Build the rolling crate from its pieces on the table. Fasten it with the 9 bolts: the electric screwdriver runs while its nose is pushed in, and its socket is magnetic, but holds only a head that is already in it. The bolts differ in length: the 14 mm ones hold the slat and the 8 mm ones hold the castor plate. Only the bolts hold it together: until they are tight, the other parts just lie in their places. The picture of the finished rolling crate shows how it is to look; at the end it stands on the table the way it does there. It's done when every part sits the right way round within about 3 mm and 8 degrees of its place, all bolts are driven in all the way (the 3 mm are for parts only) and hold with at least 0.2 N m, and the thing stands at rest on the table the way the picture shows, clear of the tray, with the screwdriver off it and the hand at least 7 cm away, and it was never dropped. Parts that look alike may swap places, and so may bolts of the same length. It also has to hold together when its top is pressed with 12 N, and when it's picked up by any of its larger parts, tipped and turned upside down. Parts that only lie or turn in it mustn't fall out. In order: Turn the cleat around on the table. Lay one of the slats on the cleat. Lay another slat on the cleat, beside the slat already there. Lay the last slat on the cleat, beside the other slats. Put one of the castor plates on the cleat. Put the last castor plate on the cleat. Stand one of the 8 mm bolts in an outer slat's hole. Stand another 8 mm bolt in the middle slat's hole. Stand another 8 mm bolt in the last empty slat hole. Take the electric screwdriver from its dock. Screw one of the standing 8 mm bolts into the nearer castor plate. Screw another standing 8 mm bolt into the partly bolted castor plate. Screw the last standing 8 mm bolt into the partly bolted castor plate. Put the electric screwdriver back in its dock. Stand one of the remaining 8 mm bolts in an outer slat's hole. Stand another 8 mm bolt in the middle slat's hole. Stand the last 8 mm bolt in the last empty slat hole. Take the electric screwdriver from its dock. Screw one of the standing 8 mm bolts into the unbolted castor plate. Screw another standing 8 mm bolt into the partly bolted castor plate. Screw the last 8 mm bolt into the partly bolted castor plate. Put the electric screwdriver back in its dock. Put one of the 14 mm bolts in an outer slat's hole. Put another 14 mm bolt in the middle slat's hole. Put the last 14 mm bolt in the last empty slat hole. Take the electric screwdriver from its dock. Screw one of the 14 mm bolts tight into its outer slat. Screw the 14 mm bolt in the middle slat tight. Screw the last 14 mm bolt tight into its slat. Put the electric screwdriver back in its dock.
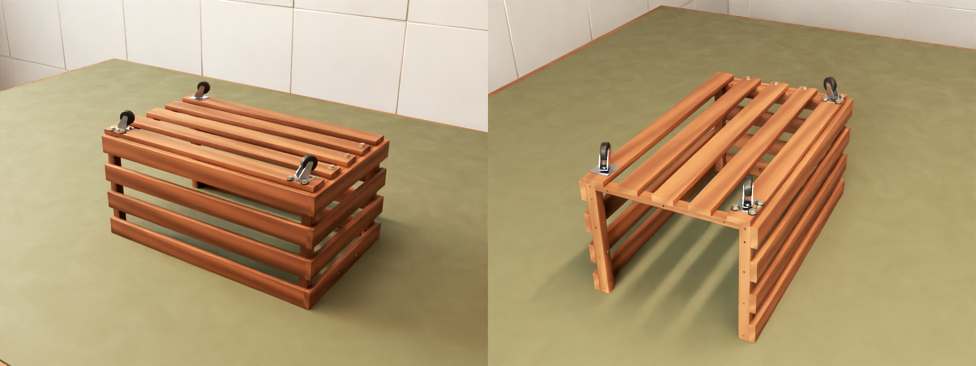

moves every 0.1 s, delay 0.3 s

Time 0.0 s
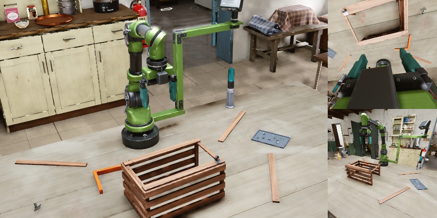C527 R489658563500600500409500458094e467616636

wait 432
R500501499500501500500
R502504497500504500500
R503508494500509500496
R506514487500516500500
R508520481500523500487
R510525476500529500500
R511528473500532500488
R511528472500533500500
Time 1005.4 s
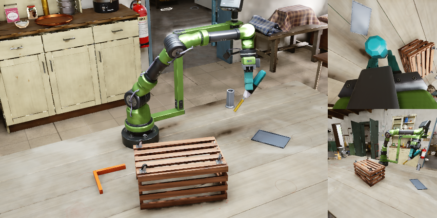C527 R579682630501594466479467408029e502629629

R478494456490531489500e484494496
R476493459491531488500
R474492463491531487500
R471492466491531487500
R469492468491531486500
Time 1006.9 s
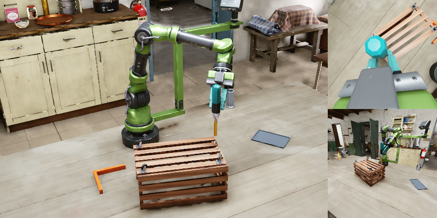C527 R539673578479580443406500534029e478618634

hold
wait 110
R500501500
R500504500
R500508499
R500510498
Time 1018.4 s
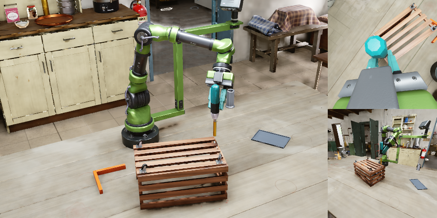C527 R539674578479579443406500534029e478618634

R500509499
R500506500
R500503500
R500502501
R500502501
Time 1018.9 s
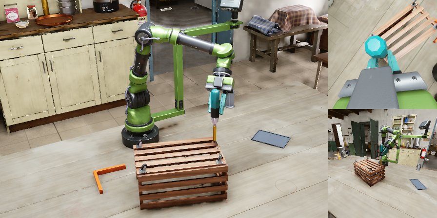C527 R539678577479579443406500534029e478618633

R500502500e499501496
R500501500
R501502501
R501502501
R501503500
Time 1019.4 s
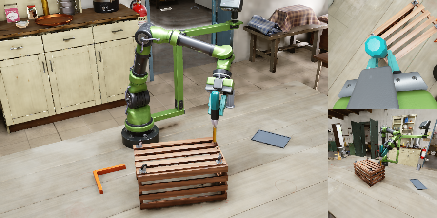C527 R539680577479579443406500534029e478618632

R500504500
R500505500500500499500
R499505499
R500505499501500499500
hold
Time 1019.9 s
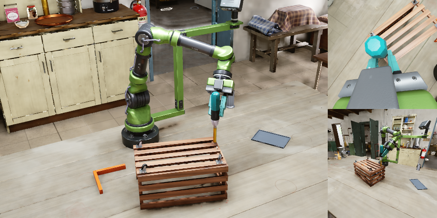C527 R539681578479579442406500535029e478618631

hold
R500504500
R500505500
hold
hold
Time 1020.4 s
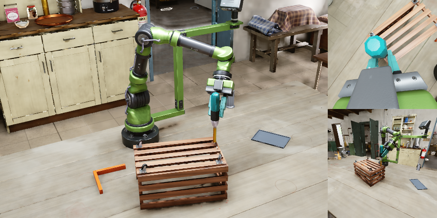C527 R539681578479579443406500535029e478618631

hold
hold
hold
hold
R501505500
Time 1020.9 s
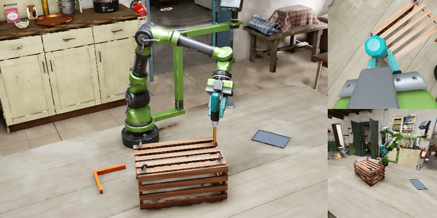C527 R539681578479579443406500535029e478618631

R500505500
hold
hold
hold
hold
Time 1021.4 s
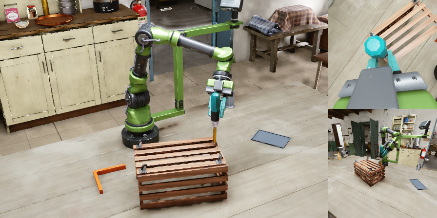C527 R539681578479579443406500535029e478618631

hold
hold
R500505500
hold
hold
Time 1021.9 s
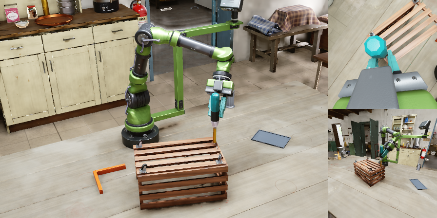C527 R539681578479579443406500535029e478618631

hold
hold
hold
hold
hold
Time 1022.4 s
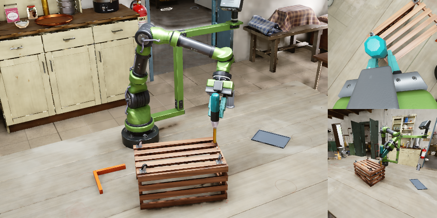C527 R539682578479579443406500535029e478618631

hold
R500505500
hold
R500504500
R500504500
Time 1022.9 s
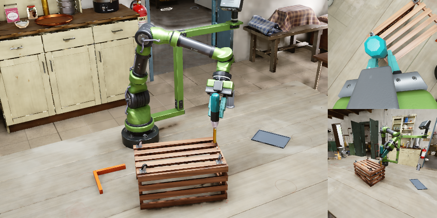C527 R539682578479579443406500535029e478618631

hold
R500505500
hold
R500505500
hold
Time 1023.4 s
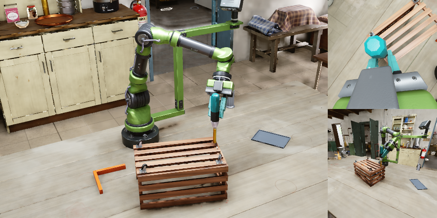C527 R539682578479579443406500535029e478618631

hold
hold
hold
hold
hold
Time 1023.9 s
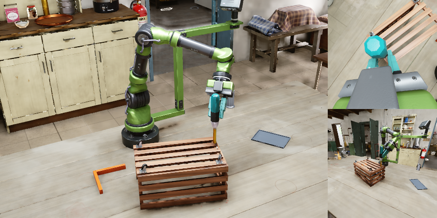C527 R539682578479579443406500535029e478619631

hold
hold
hold
hold
hold
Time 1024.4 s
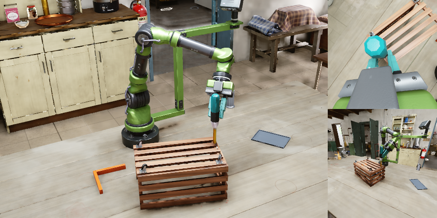C527 R539682578479579443406500535029e478619631

hold
hold
hold
hold
hold
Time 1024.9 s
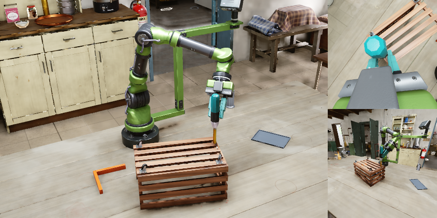C527 R539682578479579442406500534029e478619631

hold
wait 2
R500503501
R500501501
R500500501500500500500
R500499501500498500500
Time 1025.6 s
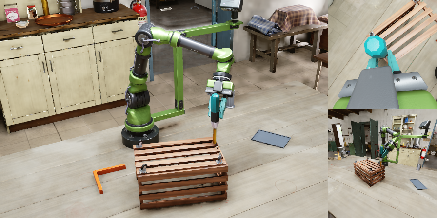C527 R539682578479579442406500535029e478618631

R500499500501497500500
R499499500501498500500
R499498501500499500500
hold
R500497501
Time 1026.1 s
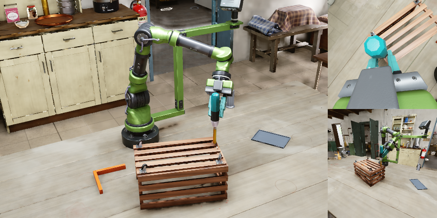C527 R539681578481579442405500532029e477618632

R500496500
hold
hold
R500498500
hold
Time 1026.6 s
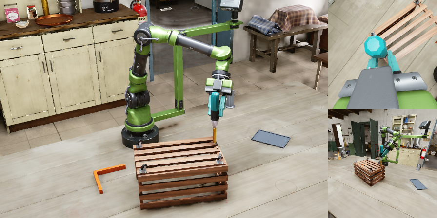C527 R539680578481579442405500531029e477618633

R500498500
R500498500
R501497499
hold
R500499500
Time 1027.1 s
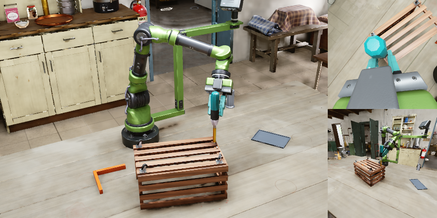C527 R539680578481579442405500531029e477618633

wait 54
R500498500
R500496500
R500491501
R500487501
R500485501
